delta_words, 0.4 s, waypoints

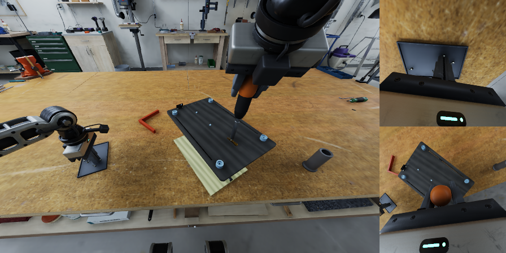R 120 125 254, 8 87 49, 99 0 -16, 34. L -373 434 286, 0 100 0, 23 0 -97, 2. Base. Head -2 42. Camera 449, 0 67 74, 100 0 0

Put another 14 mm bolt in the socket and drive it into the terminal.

R left 1 near 1 tipaway 0 close 10 L down 2 near 1 tipaway 0 close 1 B500500500 E500500
